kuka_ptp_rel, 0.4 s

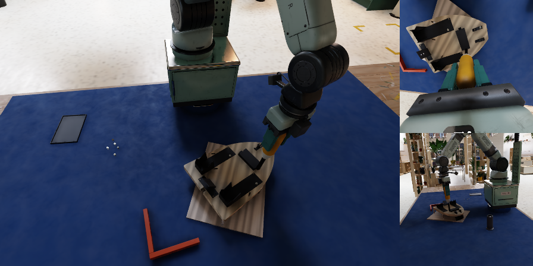R joints -15 35 6 105 -6 44 6, 435 121 209, -6 -4 -100, -32 95 -2, 35. Camera 740 -129 633, -65 12 -75, 16 99 2

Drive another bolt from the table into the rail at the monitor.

PTP_REL {A1 0.49, A2 -0.67, A3 0.60, A4 -0.13, A5 -0.24, A6 0.81, A7 -1.64}
GRIP(0.3)
